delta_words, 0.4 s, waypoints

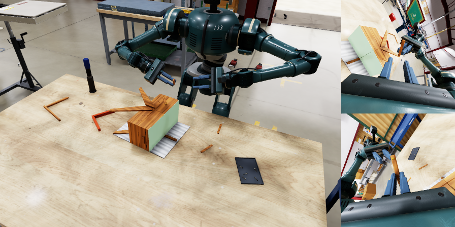R 14 559 963, 85 33 -42, -53 62 -58, 11. L 119 537 919, -91 29 30, 2 -70 72, 30. Base. Camera 860, 1 61 79, 100 -1 0

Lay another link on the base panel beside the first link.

R left 20 down 34 away 11 tipaway 13 cw 2 tipleft 21 close 11 L right 44 down 50 away 14 tipaway 1 ccw 10 tipright 23
